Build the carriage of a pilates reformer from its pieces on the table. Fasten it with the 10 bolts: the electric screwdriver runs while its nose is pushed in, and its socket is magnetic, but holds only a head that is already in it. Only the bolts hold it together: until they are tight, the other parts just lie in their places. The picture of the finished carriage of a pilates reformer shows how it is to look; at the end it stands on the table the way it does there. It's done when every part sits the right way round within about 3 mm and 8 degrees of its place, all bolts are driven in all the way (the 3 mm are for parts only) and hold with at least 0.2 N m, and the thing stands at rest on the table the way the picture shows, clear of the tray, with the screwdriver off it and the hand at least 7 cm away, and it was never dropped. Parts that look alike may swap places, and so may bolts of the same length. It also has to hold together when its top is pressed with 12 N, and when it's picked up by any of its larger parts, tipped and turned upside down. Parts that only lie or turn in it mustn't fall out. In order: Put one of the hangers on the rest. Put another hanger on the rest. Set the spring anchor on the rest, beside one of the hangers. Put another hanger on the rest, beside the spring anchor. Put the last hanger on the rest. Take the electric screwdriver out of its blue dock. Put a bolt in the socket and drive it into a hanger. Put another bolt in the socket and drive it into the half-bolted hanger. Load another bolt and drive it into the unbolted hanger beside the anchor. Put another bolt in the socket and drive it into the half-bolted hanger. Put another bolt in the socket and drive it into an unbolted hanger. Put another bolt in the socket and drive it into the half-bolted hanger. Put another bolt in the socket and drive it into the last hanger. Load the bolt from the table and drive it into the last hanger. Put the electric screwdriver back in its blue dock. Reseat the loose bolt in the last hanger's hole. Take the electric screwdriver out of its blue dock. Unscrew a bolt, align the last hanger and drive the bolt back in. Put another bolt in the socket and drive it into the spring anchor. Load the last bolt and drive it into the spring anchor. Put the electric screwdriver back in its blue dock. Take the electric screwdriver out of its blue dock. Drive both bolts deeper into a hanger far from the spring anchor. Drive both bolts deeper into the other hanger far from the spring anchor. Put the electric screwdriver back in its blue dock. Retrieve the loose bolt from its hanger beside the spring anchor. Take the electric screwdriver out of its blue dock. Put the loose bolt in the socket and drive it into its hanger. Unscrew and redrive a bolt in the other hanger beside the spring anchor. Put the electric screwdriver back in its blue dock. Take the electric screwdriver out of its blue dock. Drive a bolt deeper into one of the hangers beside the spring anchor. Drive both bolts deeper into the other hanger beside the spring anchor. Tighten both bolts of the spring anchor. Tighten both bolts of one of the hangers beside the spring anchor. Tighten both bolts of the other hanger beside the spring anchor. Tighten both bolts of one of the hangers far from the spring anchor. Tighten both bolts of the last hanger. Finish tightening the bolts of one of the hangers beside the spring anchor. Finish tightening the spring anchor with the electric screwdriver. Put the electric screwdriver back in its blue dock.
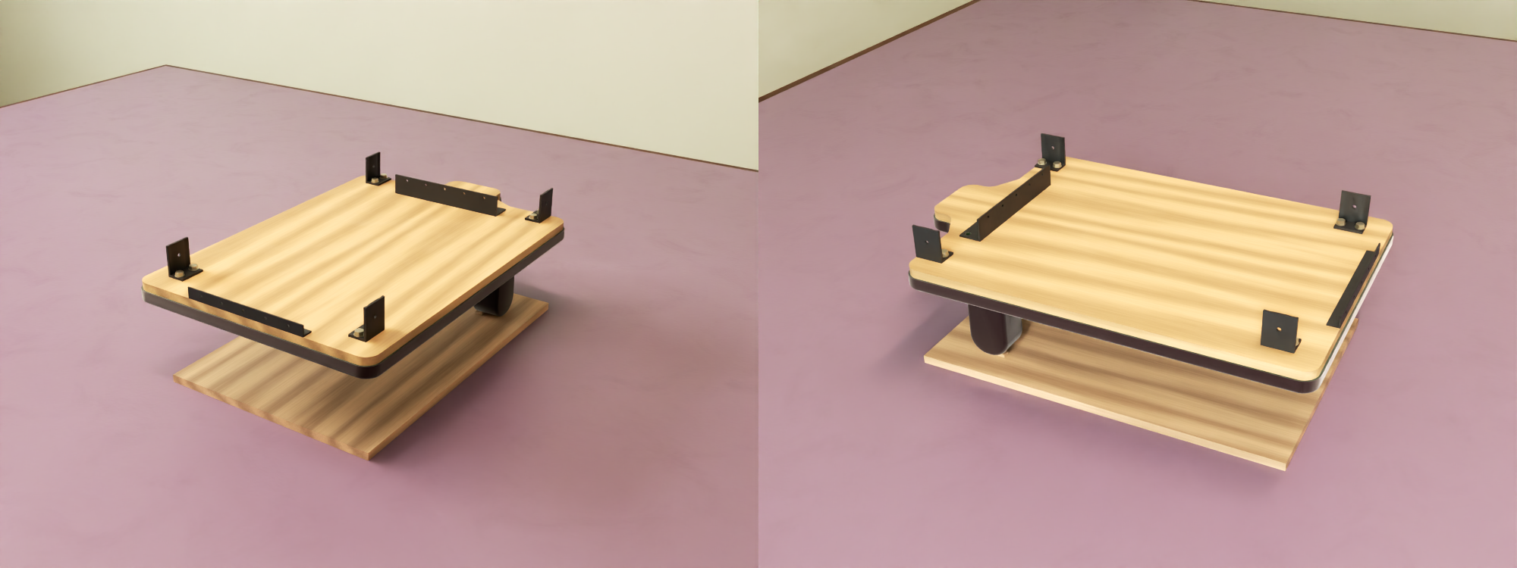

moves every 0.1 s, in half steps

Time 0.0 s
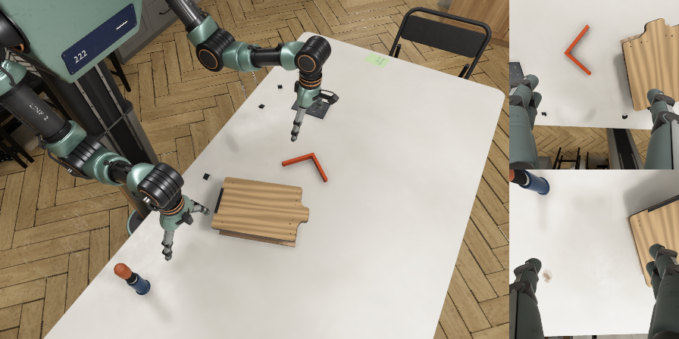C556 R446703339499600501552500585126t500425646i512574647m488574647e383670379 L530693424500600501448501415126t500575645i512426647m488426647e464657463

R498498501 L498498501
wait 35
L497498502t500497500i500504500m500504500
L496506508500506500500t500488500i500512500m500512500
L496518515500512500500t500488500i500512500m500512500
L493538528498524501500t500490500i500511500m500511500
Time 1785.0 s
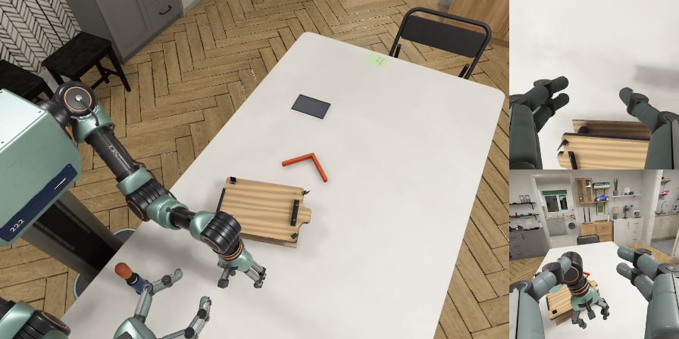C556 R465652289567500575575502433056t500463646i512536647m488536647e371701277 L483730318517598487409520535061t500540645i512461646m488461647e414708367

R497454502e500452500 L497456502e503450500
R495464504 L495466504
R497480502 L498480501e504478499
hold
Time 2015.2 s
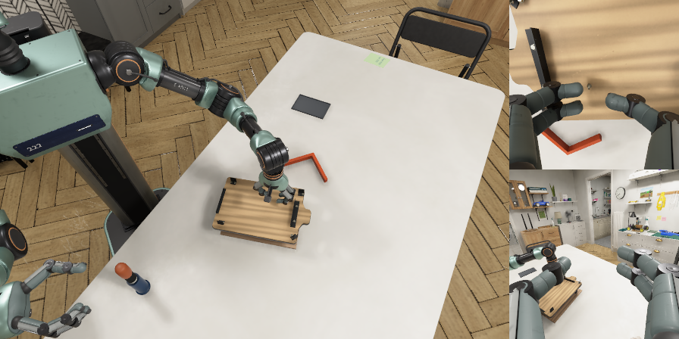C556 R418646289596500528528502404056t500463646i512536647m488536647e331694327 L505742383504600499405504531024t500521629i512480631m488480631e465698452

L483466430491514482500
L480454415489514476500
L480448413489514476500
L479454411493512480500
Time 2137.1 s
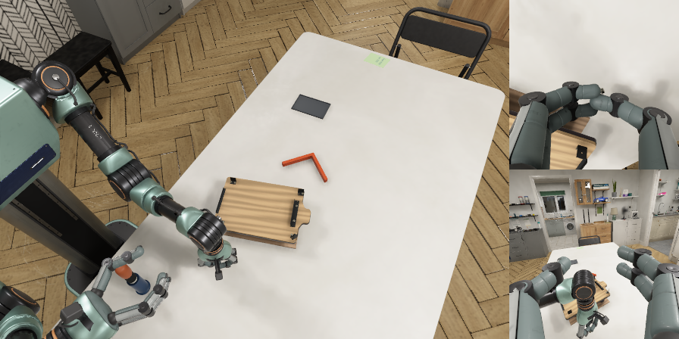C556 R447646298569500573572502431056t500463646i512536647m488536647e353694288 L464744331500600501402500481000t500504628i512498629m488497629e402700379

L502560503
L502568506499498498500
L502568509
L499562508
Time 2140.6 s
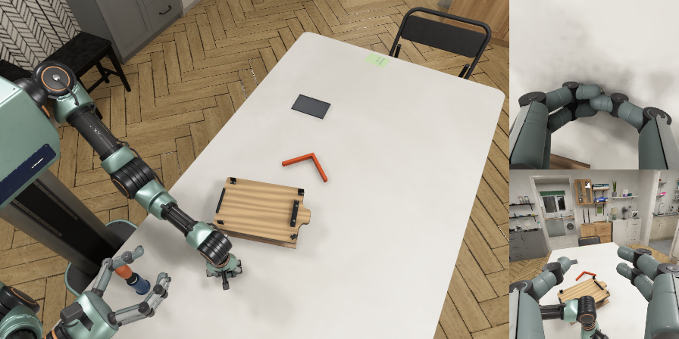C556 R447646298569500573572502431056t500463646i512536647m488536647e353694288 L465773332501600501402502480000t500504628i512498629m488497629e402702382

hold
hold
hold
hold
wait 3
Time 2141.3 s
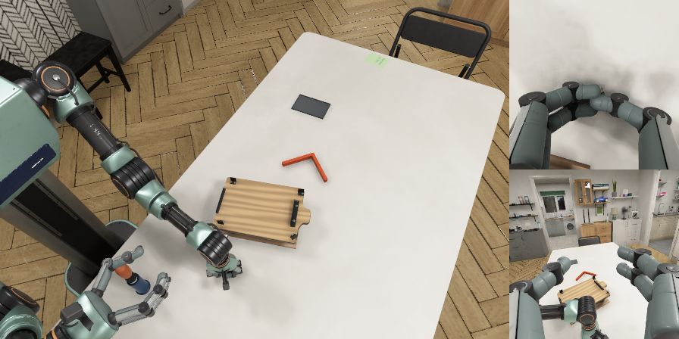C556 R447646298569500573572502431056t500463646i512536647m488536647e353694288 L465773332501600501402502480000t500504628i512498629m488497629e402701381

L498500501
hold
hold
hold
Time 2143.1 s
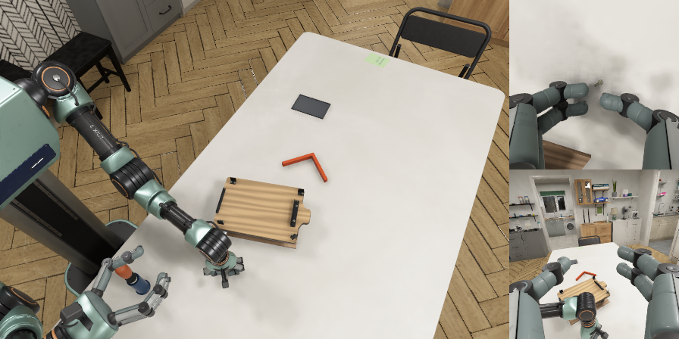C556 R447646298569500573572502431056t500463646i512536647m488536647e353694288 L465769332501600501402502480012t500515629i512486631m488486631e402702382

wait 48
L498498501
L497500500500504500500
L496504501499512498500
L494508499500518497500
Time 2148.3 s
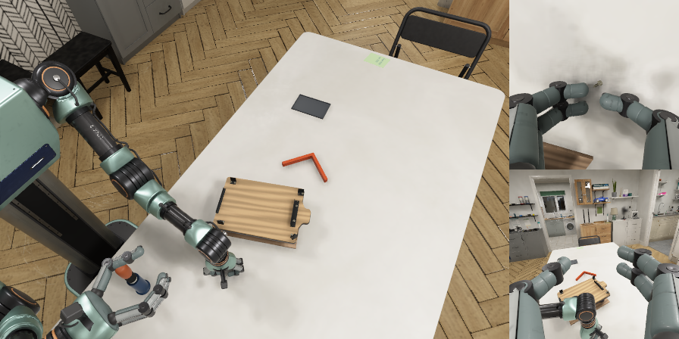C556 R447646298569500573572502431056t500463646i512536647m488536647e353694288 L465770332502600501401502486012t500515629i512486631m488486631e401702382

L494512499499520496500
L496510498500514497500
L496510501500508497500
L498504501
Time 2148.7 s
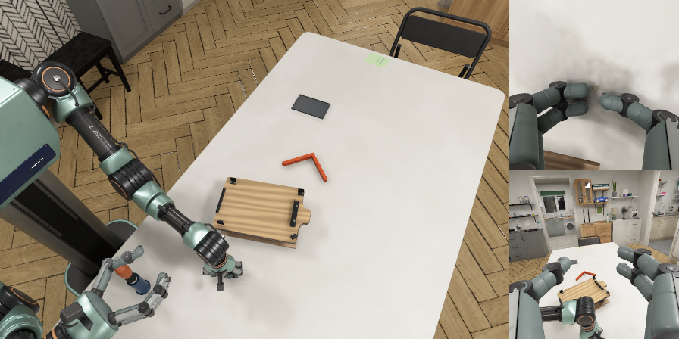C556 R447646298569500573572502431056t500463646i512536647m488536647e353694288 L464772331504600501400504494012t500515629i512486631m488486631e400703381

L497504502
hold
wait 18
L500498503
L501498502
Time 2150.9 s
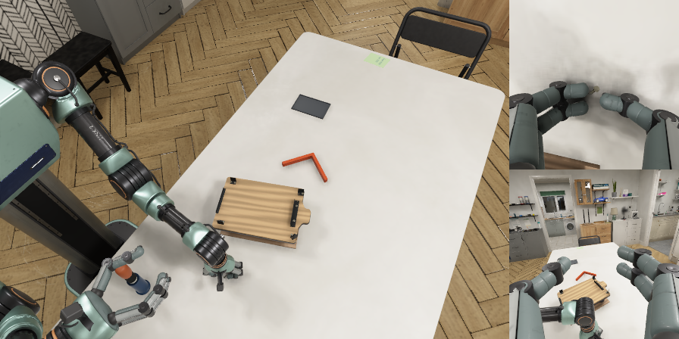C556 R447646298569500573572502431056t500463646i512536647m488536647e353694288 L464773332504600501400504494012t500515629i512486631m488486631e400703382

hold
L500498500
hold
hold
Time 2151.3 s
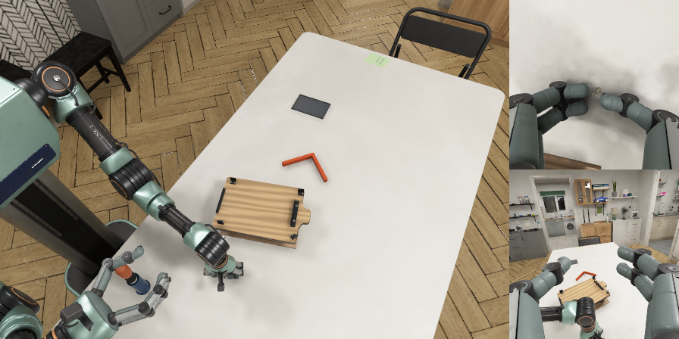C556 R447646298569500573572502431056t500463646i512536647m488536647e353694288 L465773331504600501400504494012t500515629i512486631m488486631e401703381

hold
hold
hold
hold
hold
hold
hold
hold
hold
hold
hold
hold
hold
hold
L497496502
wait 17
L498500501
hold
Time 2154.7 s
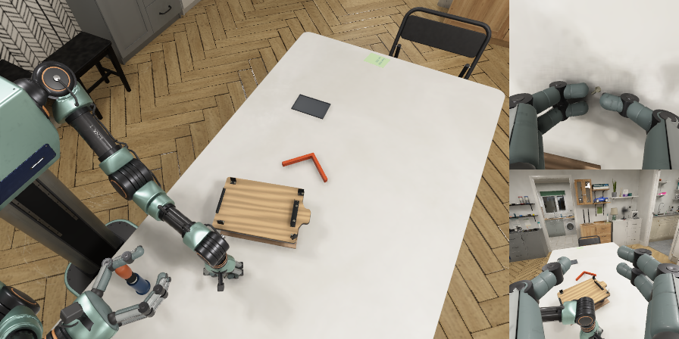C556 R447646298569500573572502431056t500463646i512536647m488536647e353694288 L464773331504600501400504494012t500515629i512486631m488486631e401703381

hold
L497498502
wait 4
L498500501
hold
L498500501t500500501
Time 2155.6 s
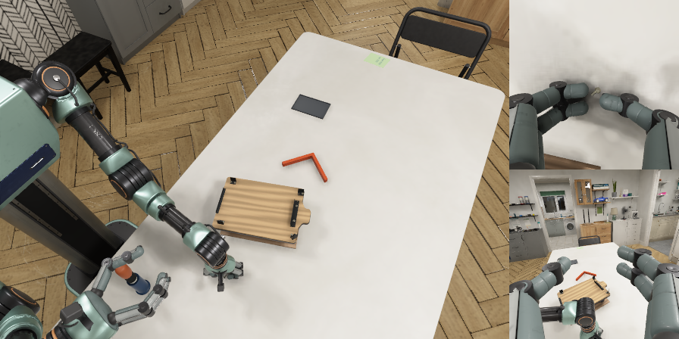C556 R447646298569500573572502431056t500463646i512536647m488536647e353694288 L464773331504600501400504494011t500514629i512486631m488486631e401703381

hold
hold
hold
hold
hold
hold
Lt500501502
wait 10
Lt500502501
L498502501t500496500i500505500m500505500
hold
Li500505500m500505500
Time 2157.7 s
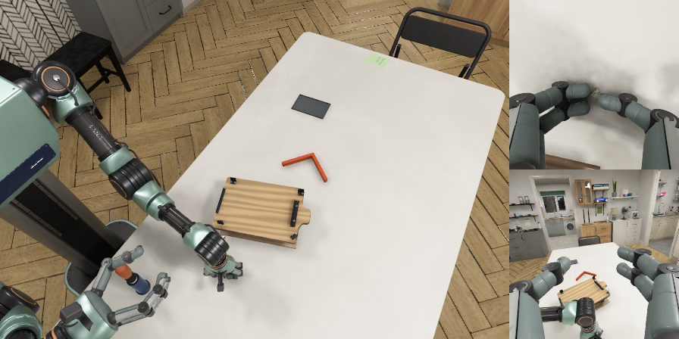C556 R447646298569500573572502431056t500463646i512536647m488536647e353694288 L464773331504600501400504494006t500512629i512489631m488489631e401703381

Lt500497501i500505500m500505500
Lt500497500i500505500m500505500
L497502502t500497500i500505500
Lt500496500
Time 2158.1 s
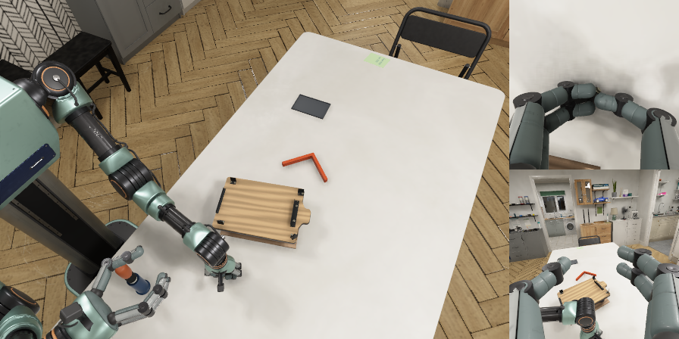C556 R447646298569500573572502431056t500463646i512536647m488536647e353694288 L464773331504600501400504494000t500509629i512494631m488495631e401703381

Lt500501500i500501500
Lt500500499i500501499m500502499
Lt500499499i500502499
Lt500498499m500502499
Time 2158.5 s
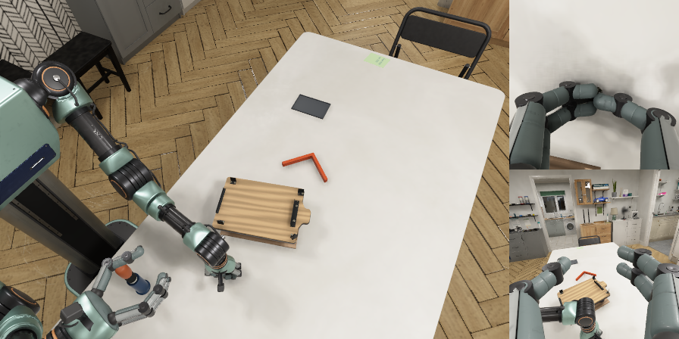C556 R447646298569500573572502431056t500463646i512536647m488536647e353694288 L464773331504600501400504494000t500508628i512495630m488496630e401703381

L497498502i500502499
L497492502
L497484502
L498478501i500502499m500502499
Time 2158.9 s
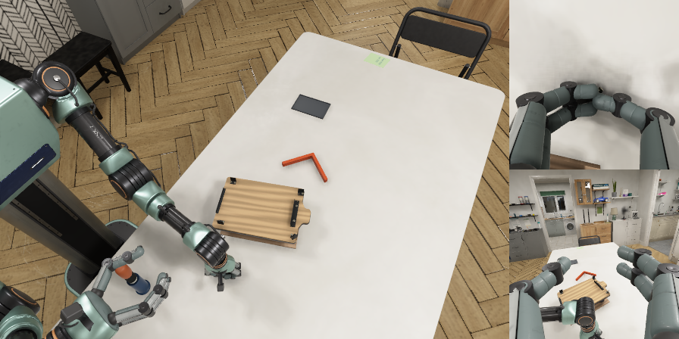C556 R447646298569500573572502431056t500463646i512536647m488536647e353694288 L464772331504600501400504494000t500507628i512496630m488497630e400703381

L498474501
L498474501
L498472501
L498474501
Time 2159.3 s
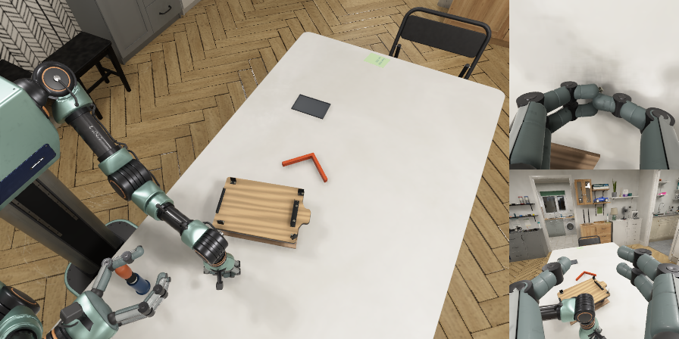C556 R447646298569500573573502431056t500463646i512536647m488536647e353694288 L464767331504600501400504494000t500507628i512497630m488497630e400703381

L498476501
L497484502
hold
hold
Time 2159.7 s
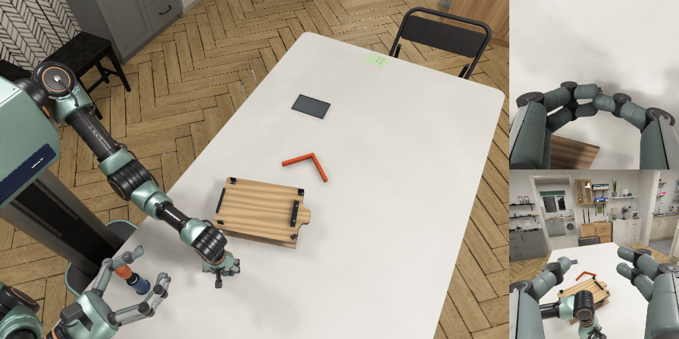C556 R447646298569500573572502431056t500463646i512536647m488536647e353694288 L464764331504600501400504494000t500507628i512497630m488497630e399704381

hold
hold
L500496503
hold
hold
L498498501
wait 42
R497492502 L498492501
R497480502e502480499 L498480501e506476498
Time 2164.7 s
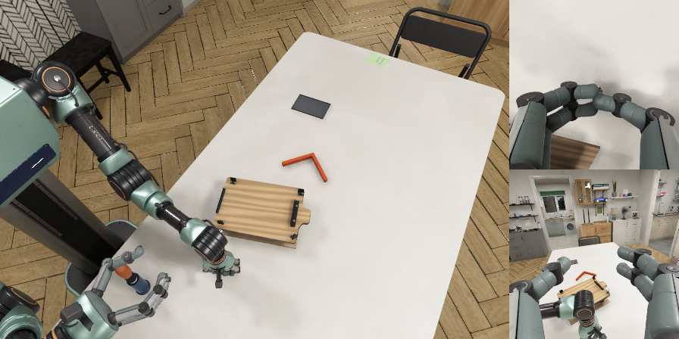C556 R447646298569500573572502431056t500463646i512536647m488536647e353694288 L464764331504600501400504494000t500507628i512497630m488497630e399704381

R498464501e500462500 L498464501e506458498
R497450502e500448500 L498450501e506442498
R497442502e500440500 L497442502e504438499
R497436502e500434500 L497434502e504430499
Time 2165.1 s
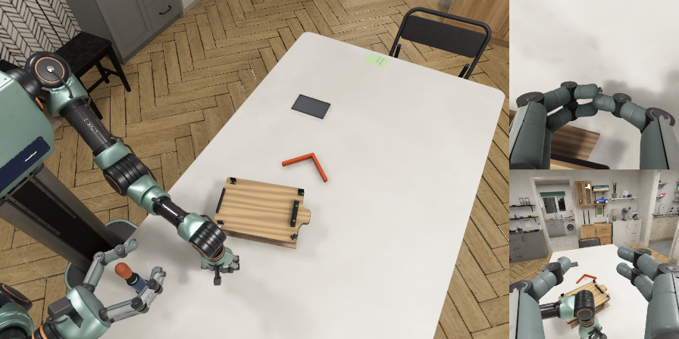C556 R447637298569500573573502431056t500463646i512536647m488536647e353685288 L464755331504600501400504494000t500507628i512497630m488497630e399695381

R498432501e500426500 L497430502e504422499
R498430501e497422502 L498428501e504414499
R498434501e495422504 L497434502e504412502
R497442502e492428506 L497442502e502414503
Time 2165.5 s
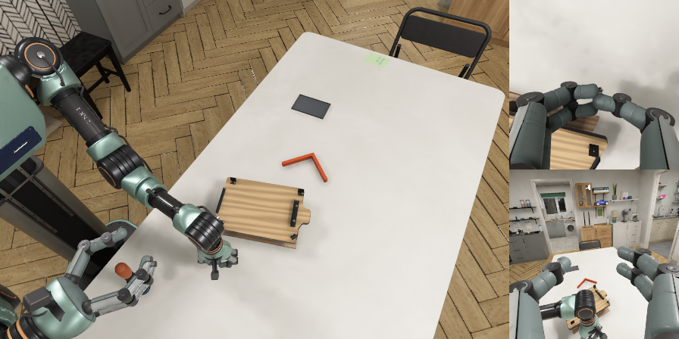C556 R447623297569500573573502431056t500463646i512536647m488536647e354673287 L465741331503600501400503494000t500507628i512497630m488497630e400684381

R497454502e490438507 L495454504e501422504
R497468502e488450507 L495468504e501432504
R497484502e490468507 L495484504e501450504
hold
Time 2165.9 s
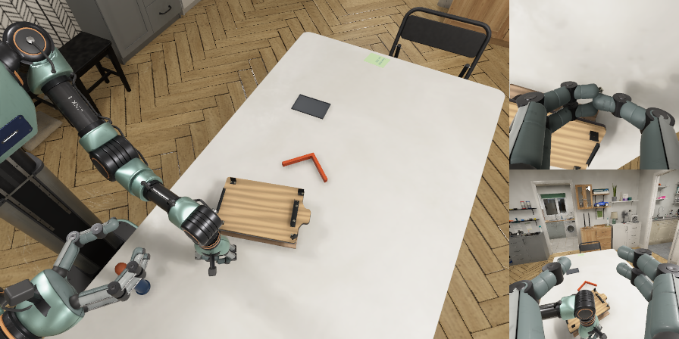C556 R447616298569500573573502431056t500463646i512536647m488536647e353665288 L464734331504600501400504494000t500507628i512497630m488497630e399675381

hold
hold
hold
hold
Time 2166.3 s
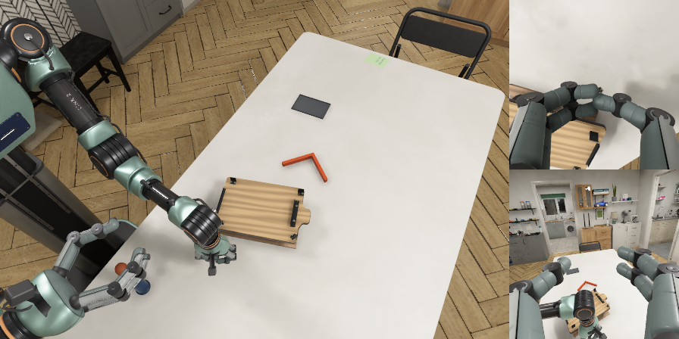C556 R447617297569500573572502431056t500463646i512536647m488536647e353664288 L464734331504600501400504494000t500507628i512497630m488497630e399674381

hold
B500504500
B500513500
B500524500
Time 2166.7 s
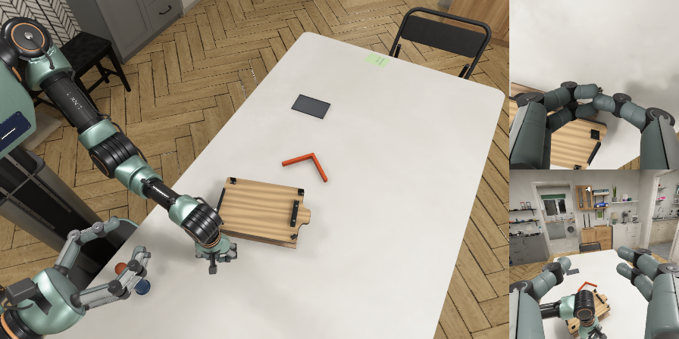C556 R448616299569500573573502431056t500463646i512536647m488536647e354664290 L465734333504600501400504494000t500507628i512497630m488497630e400674383

B500534500
L504500512498500501500 B500544501
B499553501
B499559501
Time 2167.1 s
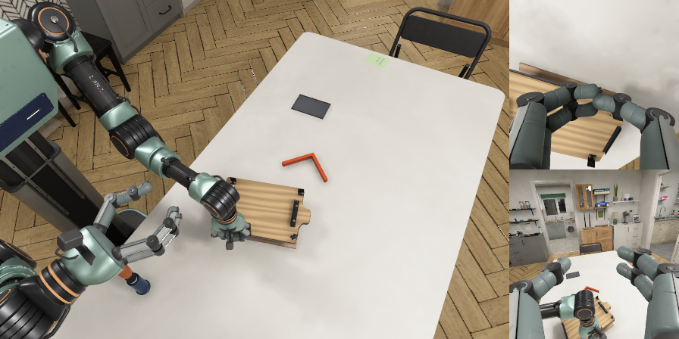C556 R459616316569500573573502431056t500463646i512536647m488536647e363664304 L476735350504600501400504494000t500507628i512497630m488497630e409674398

B499564501
B500569501
B500572501
B500573501
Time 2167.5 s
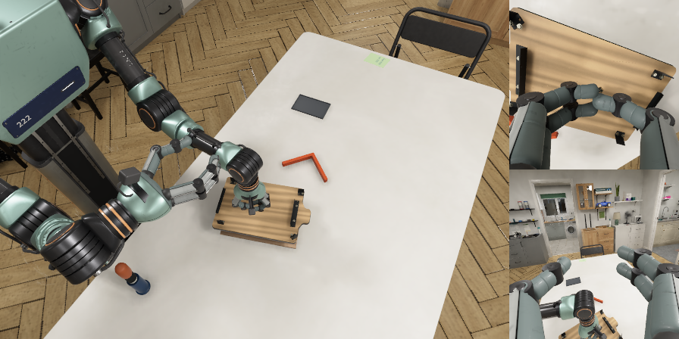C556 R473616341569500573573502431056t500463646i512536647m488536647e377664328 L490734375504600501400504494000t500507628i512497630m488497630e424674421

B499572501
B499570501
B500565501
B500562501
